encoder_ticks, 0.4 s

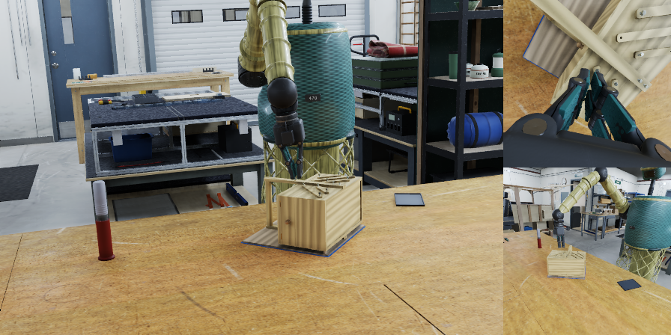R joints 129 -5 2 84 14 -47 7, 854 -119 213, -3 14 -99, 20 97 13, 6. Torso joints 673. Base. Camera 2573 -239 626, -97 0 -22, 1 100 -5
3511,1989,2066,2998,2209,1515,2123,6,673,0,0,2048

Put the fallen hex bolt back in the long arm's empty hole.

3513,2069,2108,3022,2291,1504,2161,0,673,0,0,2048
